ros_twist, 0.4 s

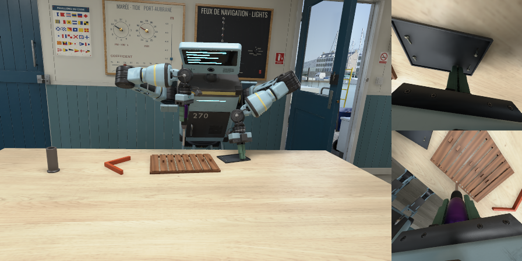R 403 -170 963, 0 -1 -100, 86 -50 0, 34. L 446 131 778, 36 10 -93, -26 97 0, 2. Base. Camera 1620 -242 1194, -97 11 -23, 10 99 4

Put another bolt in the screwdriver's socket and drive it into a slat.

right_twist: {linear: {x: 0.000, y: 0.029, z: 0.000}, angular: {x: 0.00, y: 0.00, z: 0.11}}
right_gripper: {position: 0.000}
left_twist: {linear: {x: -0.010, y: -0.005, z: 0.020}, angular: {x: 0.00, y: 0.00, z: 0.00}}
left_gripper: {position: 0.000}
cmd_vel: {linear: {x: 0.000, y: 0.000}, angular: {z: 0.000}}
